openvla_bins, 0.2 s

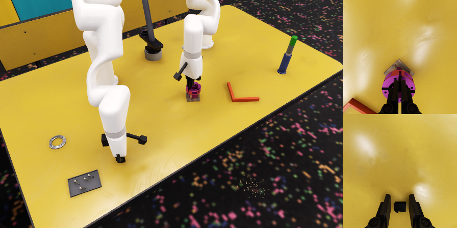R -200 161 1067, -1 68 73, 11 73 -68, 31. L 89 -151 1249, 0 69 72, -74 -48 47, 4. Camera 1674, 1 -69 -73

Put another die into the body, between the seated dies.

128 128 128 128 128 128 90 128 130 129 128 128 128 0
